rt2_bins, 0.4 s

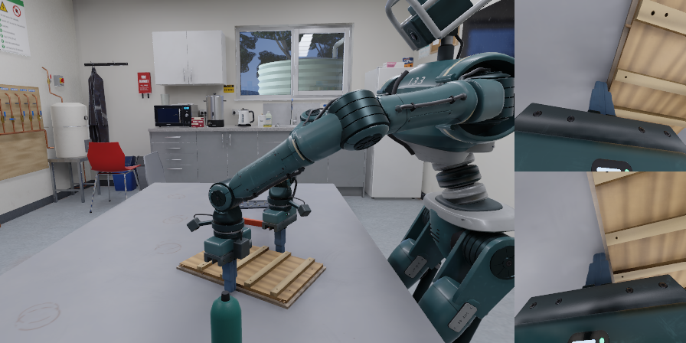R 460 75 15, 0 0 -100, 50 86 0, 0. L 571 269 16, 0 0 -100, -49 -87 0, 0. Base. Camera 464 944 404, 6 -98 -19, -100 -6 -1

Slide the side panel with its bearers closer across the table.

0 131 134 128 128 128 128 255 123 122 128 128 128 128 255 128 128 128
